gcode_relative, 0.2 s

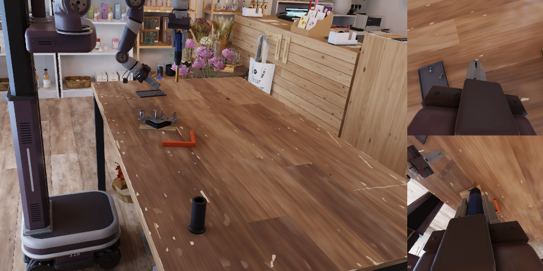R 510 -58 1097, 1 2 -100, 87 -49 0, 35. L 460 118 856, 74 -15 -66, -36 -91 -21, 3. Base. Camera -26 -1707 1426, 35 84 -40, 93 -36 7

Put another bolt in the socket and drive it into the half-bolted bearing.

T1 G91 G1 X0.0 Y-0.4 Z0.0 A0.0 B0.0 C0.0 S24.0
T2 G91 G1 X9.1 Y-48.1 Z6.0 A-6.8 B-7.7 C-2.8 S0.0
